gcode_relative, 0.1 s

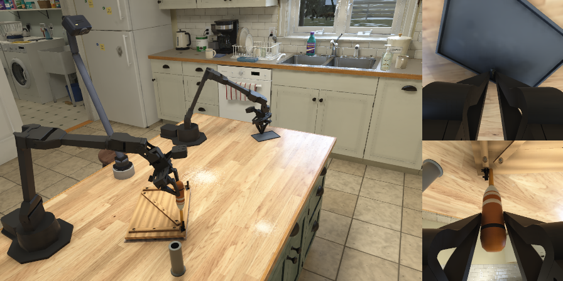R 494 -192 186, 42 26 -87, -53 85 -1, 31. L 423 715 18, -8 8 -99, -21 -98 -6, 8. Camera 1051 -849 784, -48 76 -44, 86 51 -5

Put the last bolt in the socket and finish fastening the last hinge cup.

T1 G91 G1 X0.0 Y0.0 Z0.0 A0.0 B0.0 C0.0 S26.6
T2 G91 G1 X0.5 Y0.1 Z0.0 A0.1 B-0.1 C-0.1 S2.2
